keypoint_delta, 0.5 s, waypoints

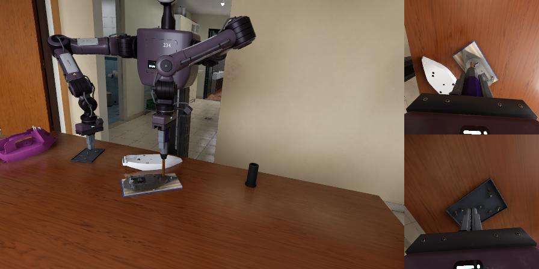R -495 448 1005, 0 100 0, -51 0 -86, 2. L -118 324 802, 0 100 0, -28 0 -96, 29. Base. Camera 493, 3 32 95, 100 -8 0

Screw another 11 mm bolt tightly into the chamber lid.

R505466498514499485518498493 L501503500507500527491500472 B500500500
